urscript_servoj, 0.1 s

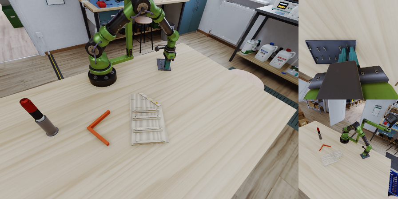R joints -50 42 31 98 -42 56 12, 129 429 21, -1 0 -100, 92 -40 -1, 12. Camera 703 -203 584, -50 44 -74, 59 80 8
servoj([-0.8734, 0.7400, 0.5425, 1.7079, -0.7414, 0.9702, 0.2180])
rq_move(222)

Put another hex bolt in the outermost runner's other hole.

servoj([-0.8768, 0.7503, 0.5378, 1.7088, -0.7446, 0.9580, 0.2256])
